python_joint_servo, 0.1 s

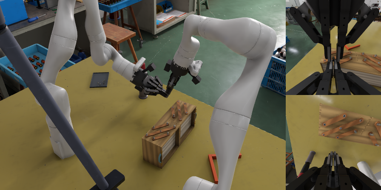R joints 14 43 -43 74 12 63 59, 461 88 216, -11 31 -94, -94 -35 0, 12. L joints -12 35 -4 134 -95 60 -13, 451 116 186, 31 -84 -44, -94 -35 1, 3. Camera -348 -544 945, 57 56 -60, 68 -73 -4
right.servo_j([0.251, 0.759, -0.752, 1.293, 0.213, 1.092, 1.031])
right.gripper.move(0.012)
left.servo_j([-0.207, 0.610, -0.071, 2.341, -1.664, 1.046, -0.221])
left.gripper.move(0.003)

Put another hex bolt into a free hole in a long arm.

right.servo_j([0.253, 0.761, -0.750, 1.296, 0.214, 1.087, 1.031])
left.gripper.move(0.004)
